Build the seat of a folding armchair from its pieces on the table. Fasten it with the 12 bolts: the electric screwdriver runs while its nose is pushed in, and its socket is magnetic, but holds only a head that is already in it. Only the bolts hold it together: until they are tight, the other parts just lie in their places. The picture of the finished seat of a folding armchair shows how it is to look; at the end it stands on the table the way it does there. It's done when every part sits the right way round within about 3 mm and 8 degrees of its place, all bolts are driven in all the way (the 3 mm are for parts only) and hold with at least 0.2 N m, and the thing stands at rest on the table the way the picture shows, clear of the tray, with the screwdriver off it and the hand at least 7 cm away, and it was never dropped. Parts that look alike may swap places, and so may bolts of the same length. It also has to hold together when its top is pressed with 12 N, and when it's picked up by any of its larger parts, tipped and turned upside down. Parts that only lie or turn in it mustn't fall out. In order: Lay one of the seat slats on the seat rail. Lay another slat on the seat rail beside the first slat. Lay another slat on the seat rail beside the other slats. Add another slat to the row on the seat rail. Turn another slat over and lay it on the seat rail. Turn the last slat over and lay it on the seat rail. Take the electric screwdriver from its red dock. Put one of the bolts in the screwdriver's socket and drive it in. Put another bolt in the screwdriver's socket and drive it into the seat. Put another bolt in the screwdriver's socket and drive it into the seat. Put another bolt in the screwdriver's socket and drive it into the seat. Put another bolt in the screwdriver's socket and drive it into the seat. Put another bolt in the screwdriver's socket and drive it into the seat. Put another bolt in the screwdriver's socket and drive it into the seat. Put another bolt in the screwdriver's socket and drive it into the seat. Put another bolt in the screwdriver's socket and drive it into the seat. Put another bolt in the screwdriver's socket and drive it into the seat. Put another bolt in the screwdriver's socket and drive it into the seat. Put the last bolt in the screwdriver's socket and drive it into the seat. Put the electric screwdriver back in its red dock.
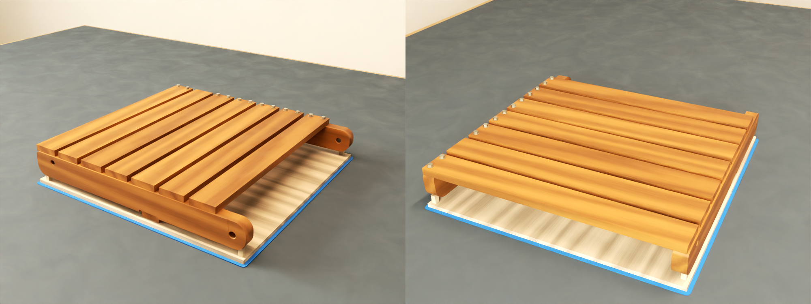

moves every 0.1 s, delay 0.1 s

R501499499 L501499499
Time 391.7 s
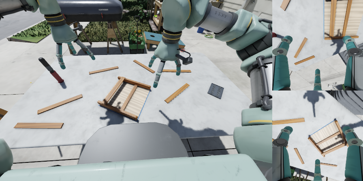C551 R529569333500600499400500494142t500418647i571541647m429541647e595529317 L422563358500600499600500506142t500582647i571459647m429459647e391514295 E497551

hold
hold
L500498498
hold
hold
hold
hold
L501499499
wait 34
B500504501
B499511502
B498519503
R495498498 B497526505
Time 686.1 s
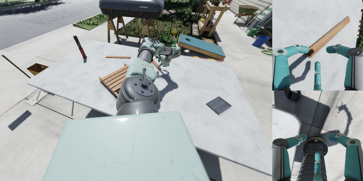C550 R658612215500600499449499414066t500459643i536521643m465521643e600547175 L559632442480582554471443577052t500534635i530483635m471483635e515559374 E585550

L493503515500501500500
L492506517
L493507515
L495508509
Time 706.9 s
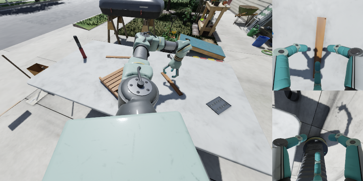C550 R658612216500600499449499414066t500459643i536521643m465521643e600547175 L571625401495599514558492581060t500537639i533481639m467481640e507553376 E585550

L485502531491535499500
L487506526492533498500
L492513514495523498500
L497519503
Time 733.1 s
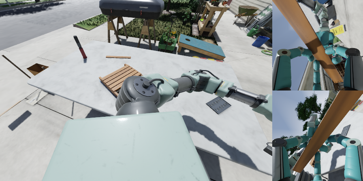C550 R616574228515488598502599512058t500463640i532518640m468518640e561600121 L616569228483500401499600500036t500530633i519485631m481485631e573578332 E585550

R498499500t500506498m507496497
Ri496497498m505497498
Rt500503498i498498498m503498498
Rt500503497i498498498
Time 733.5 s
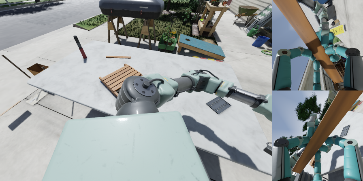C550 R616574228516488598502599512044t500468639i525515638m475515637e561600121 L616569228483500401499600500036t500530633i519485631m481485631e573578332 E585550

Ri498498498m501498498
Rt500504496i498498497m501498497
Rt500508494i495496494m504496494
Rt500509494m505496494
Rt500510494i495495495m505495495
Rm504495497
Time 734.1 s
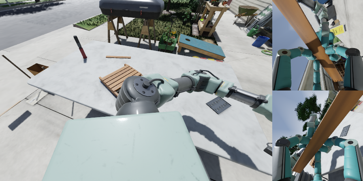C550 R616574229516488598502599512039t500469635i521514633m479514633e561600121 L615569227483500401499600500036t500530633i519486631m481486631e573578331 E585550

Ri497495497m503495498
hold
Ri498495498
hold
Ri498494498m502494498
hold
hold
Ri499494498
hold
hold
Rm501494498
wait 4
Rm501494499
Rt500509495i500494499
hold
hold
Ri499494498
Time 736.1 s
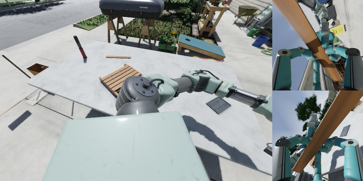C550 R616574229516488598502599512038t500470634i521514632m479514632e561600121 L615569227483500401499600500036t500530633i519486631m481486631e573578331 E585550

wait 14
Rt500510494
hold
hold
hold
hold
hold
hold
Lt500493497
Rm501493498 Lt500497498i499502499m501502499
Lt500500501i501500500m499500500
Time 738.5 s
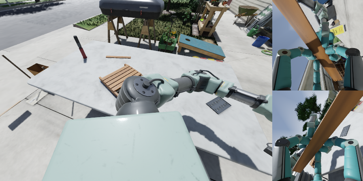C550 R616574229516488598502599512038t500470633i521514632m479514632e561600121 L615569227483500401499600500036t500530633i519486631m481486631e573578331 E585550

Lt500501501i502499500m498499500
Lt500502503
hold
hold
hold
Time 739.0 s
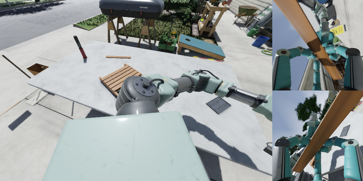C550 R616574228516488598502599512038t500470633i521514632m479514632e560600121 L616569228483500401499600500041t500533636i520485631m479485631e573578332 E585550

Lt500499499
L499499501t500502503i502499500m498499500
Rt500509496 Lt500501502i499500500m501500500
L499498502t500505505i508497505m493497505
L500498502t500502501i507498504m494498504
L500498505t500502500i509498506m491498506
L501499508t500500498i504500502m496500502
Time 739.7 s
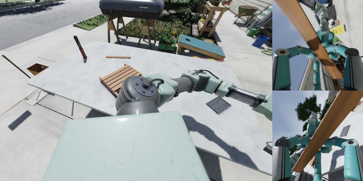C550 R616574228516488598502599512038t500470633i521514632m479514632e560600121 L616569228483500401499600500050t500537640i526483634m474482635e573578332 E585550

L501499512t500504502i505499504m495499504
L502500516t500502500m497499502
L502500520t500500499
L502499522
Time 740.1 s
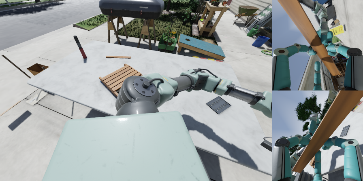C550 R616574228516488598502599512038t500470633i521514632m479514632e560600121 L617569232483500401500600500060t500539641i532481639m468481639e572577334 E585550

L501498517t500499500
L500498509t500501500
hold
R499499500
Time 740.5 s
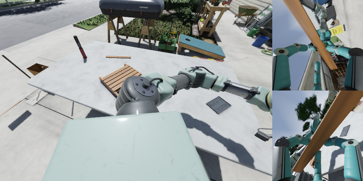C550 R616574228516488598502599512038t500470633i521514632m479514632e561600121 L618569238483500401499600500060t500537639i533481640m468481639e570577336 E585550

hold
L498499500
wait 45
R499498500
R499491500
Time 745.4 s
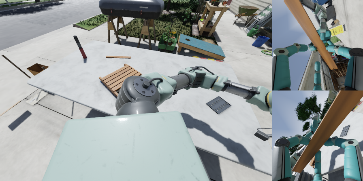C550 R616574228516488598502599512038t500470633i521514632m479514632e560600121 L618569239483500401499600500060t500538639i533481640m468481639e570577337 E585550

R499482500
R499475500
R499473499
R499479499
